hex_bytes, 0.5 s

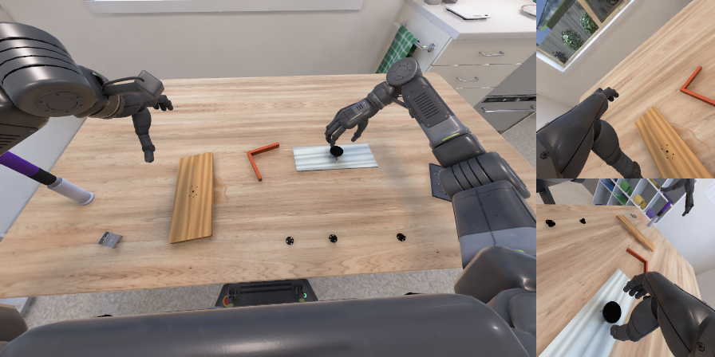R 259 454 435, -1 100 0, -97 -1 -24, 67, tips 15 6 124, 21 88 126, 4 87 125, -12 88 122, -27 87 110. L -248 309 313, 0 100 0, 7 0 -100, 96, tips 15 36 106, 21 -130 107, 4 -130 108, -13 -131 104, -30 -123 86. Base. Head -3 53. Camera 550, 0 85 53, 100 -1 0

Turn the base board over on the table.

8008008008008008004DE80080080080080080080080080080080080080080080081F82786F7647E89A400080675186E80186E83980083981680085584881283683D800800800800800
